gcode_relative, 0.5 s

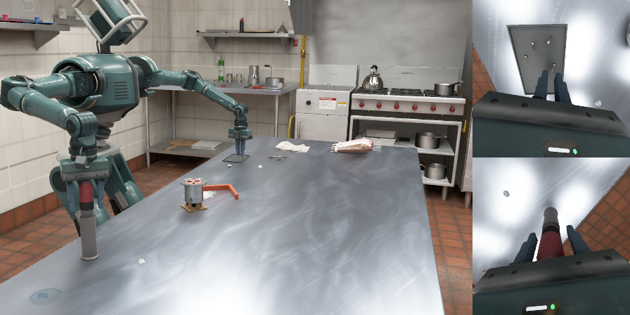R 375 -631 146, 0 -1 -100, -71 -71 1, 58. L 409 529 35, 1 -1 -100, 97 -24 1, 14. Base. Camera 1100 -1589 553, -31 92 -24, 95 32 1

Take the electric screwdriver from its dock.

T1 G91 G1 X-0.6 Y-0.5 Z-1.8 A0.0 B0.0 C0.0 S18.5
